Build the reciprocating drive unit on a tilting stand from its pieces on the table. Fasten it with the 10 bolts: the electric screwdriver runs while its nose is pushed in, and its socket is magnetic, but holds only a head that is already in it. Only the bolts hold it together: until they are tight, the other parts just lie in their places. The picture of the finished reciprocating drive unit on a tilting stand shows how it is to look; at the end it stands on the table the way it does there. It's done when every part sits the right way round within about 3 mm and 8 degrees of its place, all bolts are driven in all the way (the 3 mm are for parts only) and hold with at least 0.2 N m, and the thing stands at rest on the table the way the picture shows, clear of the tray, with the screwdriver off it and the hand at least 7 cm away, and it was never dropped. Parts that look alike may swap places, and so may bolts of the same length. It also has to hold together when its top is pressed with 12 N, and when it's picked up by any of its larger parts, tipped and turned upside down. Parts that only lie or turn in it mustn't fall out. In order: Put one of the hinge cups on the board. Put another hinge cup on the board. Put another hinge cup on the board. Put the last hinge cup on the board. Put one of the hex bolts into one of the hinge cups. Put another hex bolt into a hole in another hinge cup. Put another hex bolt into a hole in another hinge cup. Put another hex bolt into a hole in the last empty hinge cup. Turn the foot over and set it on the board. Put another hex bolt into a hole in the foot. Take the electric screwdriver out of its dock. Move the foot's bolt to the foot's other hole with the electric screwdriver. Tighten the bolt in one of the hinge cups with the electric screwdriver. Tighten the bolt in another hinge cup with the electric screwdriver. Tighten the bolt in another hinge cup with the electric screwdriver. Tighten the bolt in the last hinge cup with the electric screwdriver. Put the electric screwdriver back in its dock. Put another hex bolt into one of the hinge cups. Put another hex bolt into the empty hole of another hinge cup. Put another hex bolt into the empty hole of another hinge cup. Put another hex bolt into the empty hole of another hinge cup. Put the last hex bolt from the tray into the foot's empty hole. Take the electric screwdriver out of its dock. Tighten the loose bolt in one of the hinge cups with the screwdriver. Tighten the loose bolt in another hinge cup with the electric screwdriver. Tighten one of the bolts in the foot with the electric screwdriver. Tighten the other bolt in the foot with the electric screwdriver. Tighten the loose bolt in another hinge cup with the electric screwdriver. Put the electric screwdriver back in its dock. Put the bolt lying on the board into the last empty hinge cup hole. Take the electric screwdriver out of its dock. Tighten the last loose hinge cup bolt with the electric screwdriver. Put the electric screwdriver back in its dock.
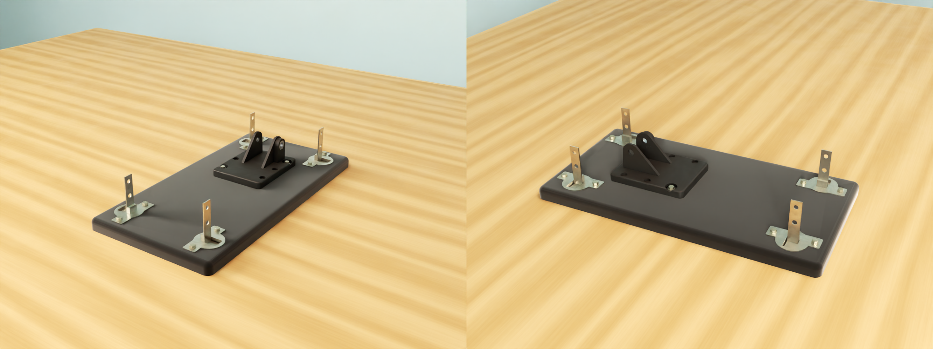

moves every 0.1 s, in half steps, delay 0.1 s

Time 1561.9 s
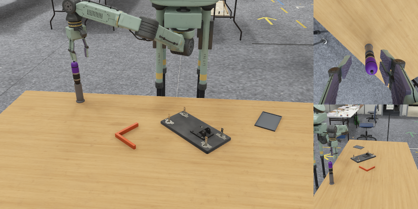C531 R401629597501600501423501436057e486592581

R456494528e457498539
R476498513
R491498504
hold
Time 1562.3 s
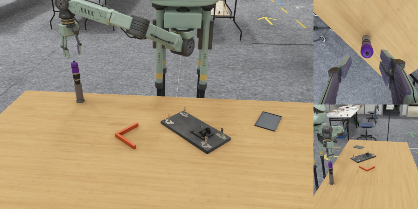C531 R395628601501600500423500436057e480592586

hold
hold
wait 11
R500504500
R498512500502502500500
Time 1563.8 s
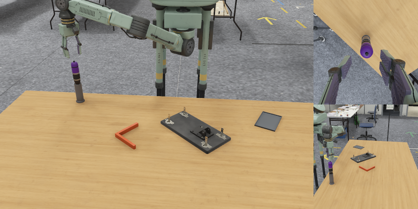C531 R395628601500600500423500436057e480592586

R498526500
R499542498504502501500
R500556498
R498566500e505524479
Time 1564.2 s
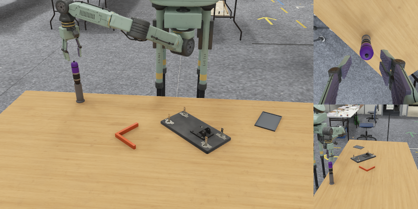C531 R395636601500600502422501437057e481596582

R499572504
R500576502
R500572500e502530484
R498558500
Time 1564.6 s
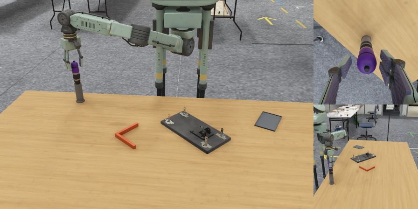C531 R394649601500600502422501437058e482602579

R498540501
R499522498
hold
R500502498
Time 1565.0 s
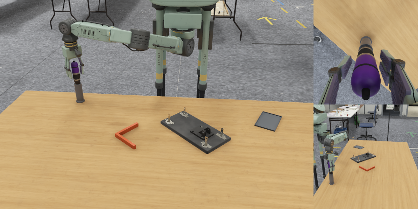C531 R394657601500600502422501437058e481605577

hold
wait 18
R500502500
R500504500
R502506500499498498500
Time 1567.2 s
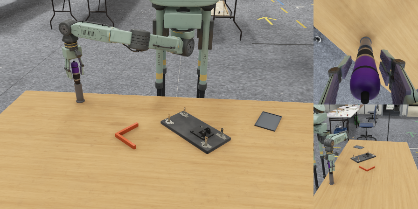C531 R394657601500600502422501437057e482605577

R502508500
R502508500
R500506500
R500502500500500498500
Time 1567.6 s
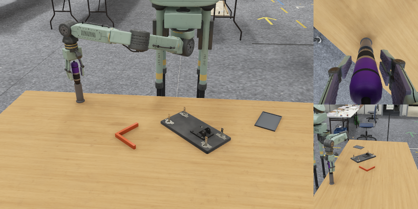C531 R394658601501600501423501436058e481606577

hold
hold
R500500502500500500462
hold
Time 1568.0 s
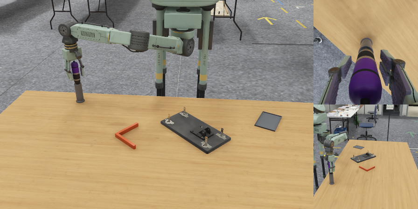C531 R394658601502600502423502436057e481606578

hold
hold
hold
hold
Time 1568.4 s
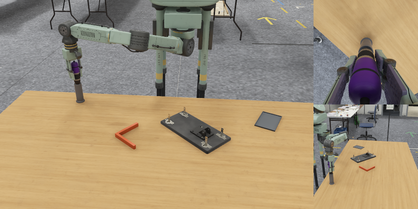C531 R394658601501600501423502436036e481606578

hold
hold
hold
hold
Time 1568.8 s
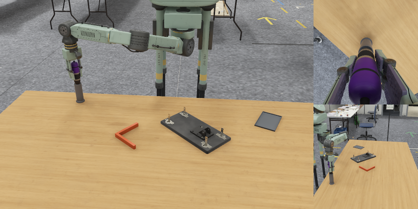C531 R394658601501600501423502436036e481606578

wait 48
R500498498
R500494498
R500482498
R500466498e502478507
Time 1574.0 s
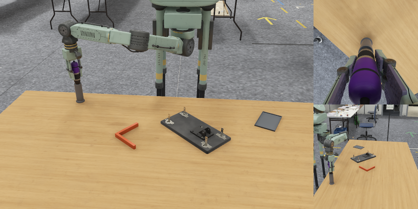C531 R394657601502600502423502436036e481606578

R500446498
R499430498498500501500
R498422501
R500418502e498464524
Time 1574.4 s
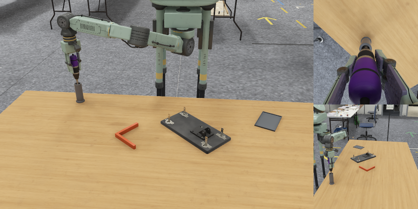C531 R394643601501600501423501437036e481600581

R504418501
R511420497498500501500
R527438490
R549462477e547474475
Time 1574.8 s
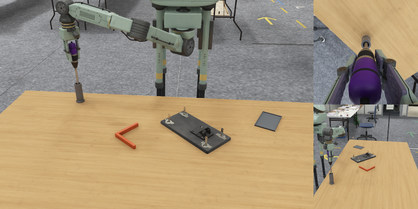C531 R398629600500600500423500437036e482593583

R573484464
R591498457
R598504454e588518437
R600506453
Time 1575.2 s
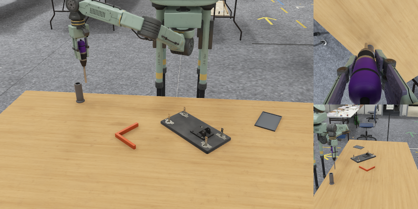C531 R413628592499600499423499436036e498592572

R601508449
R602508447e603508459
R602508445
R602506445e603510474
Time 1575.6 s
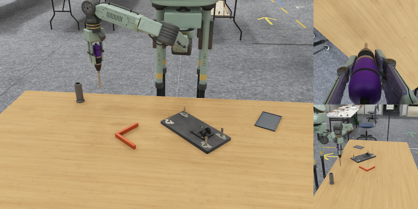C531 R434630581500600500423499436036e519595563

R601506449
R601506451e604510488
R601506451e607502500
R604506447
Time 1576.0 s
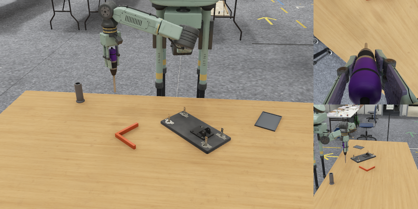C531 R454632570500600500423500436036e540597560

R601504449e600518504
R601504451
R598504452e590522512
R595508449e589512522
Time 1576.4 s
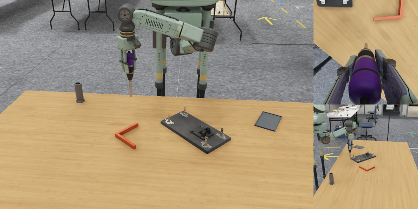C531 R477633559500600500423500436036e560602561

R594508445e586510527
R596510443e584502537
R598508444e582496545
R600508444e576502543
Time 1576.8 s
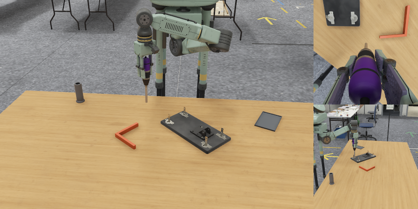C531 R497636547500600500423500436036e578602568

R597506450e570498544
R598506452e564492549
R602504453e558498547
R600506453
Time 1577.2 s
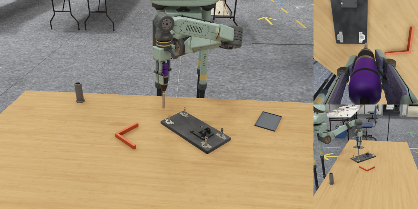C531 R517637537500600500423500436036e592603577

R599506450e544504540
R601504449e538486544
R601502449
R599502450e527508525
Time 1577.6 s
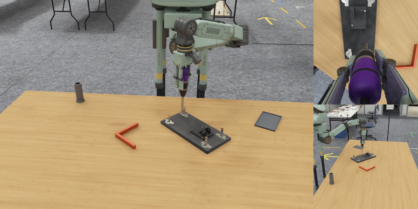C531 R538639526500600500423500437036e600603585

R601506449
R605504450e520512517
R606504448
R599504450e509508506
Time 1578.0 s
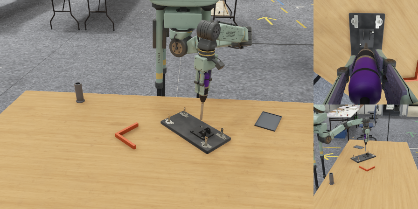C531 R556640517500600500423500436036e604607588

R588510452e503498505
R576512457e499484506
R560520467
R535532482e505506503
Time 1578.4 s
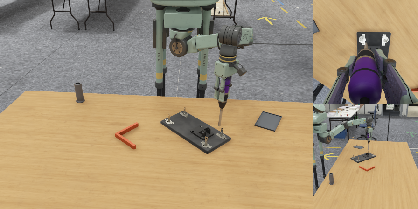C531 R573644507500600500423500437036e605606588

R514538493
R506534501
R501520502
R500508502
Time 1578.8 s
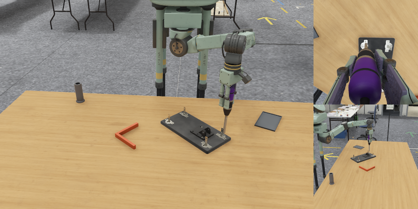C531 R575650507500600500423500437036e606609589

hold
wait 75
R500498500
R504502499
R507506496
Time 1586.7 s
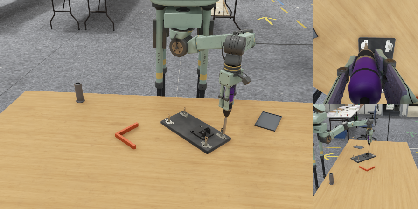C531 R575651507500600500423500437036e607610589

R507508496
R504508499
R502506500
R502504500
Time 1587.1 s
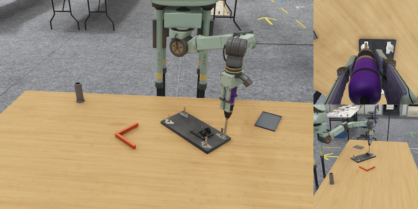C531 R576653507500600500423500436036e607611589

R500502500
R500502500
hold
hold
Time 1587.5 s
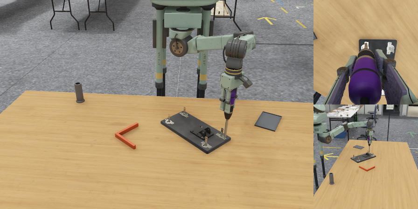C531 R576654506500600500423500436036e607612589

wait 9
R498498500
R498500500
R500500498
R502500499
R500500500
